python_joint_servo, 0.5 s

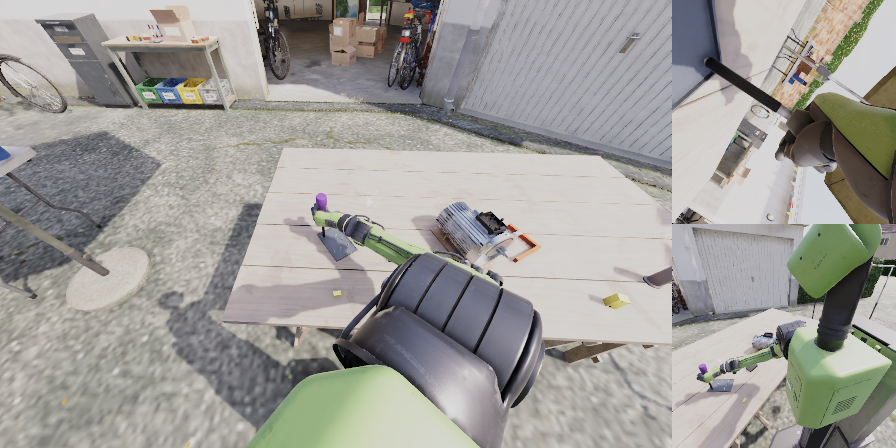R joints -10 42 85 8 -49, 539 -462 124, 81 -58 -10, 57 82 -9, 0, tips 11 60 118, 20 49 119, 5 44 75, -9 36 66. Torso joints 729. Base. Head -48 50. Camera 102 -58 720, 43 -48 -77, -74 -67 0
arm.servo_j([-0.170, 0.731, 1.477, 0.131, -0.854])
arm.gripper.move(0.000)
arm.move_thumb(0.011, 0.060, 0.118)
arm.move_index(0.020, 0.049, 0.119)
arm.move_middle(0.005, 0.044, 0.075)
arm.move_ring(-0.009, 0.036, 0.066)
torso.move(0.729)
base.move(0.000, 0.000, 0.000)
head.move(-0.838, 0.871)

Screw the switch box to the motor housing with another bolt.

arm.servo_j([-0.158, 0.711, 1.495, 0.094, -0.866])
arm.move_thumb(0.020, 0.080, 0.106)
arm.move_index(0.020, 0.036, 0.112)
arm.move_middle(0.006, 0.044, 0.072)
arm.move_ring(-0.009, 0.038, 0.062)
head.move(-0.836, 0.872)
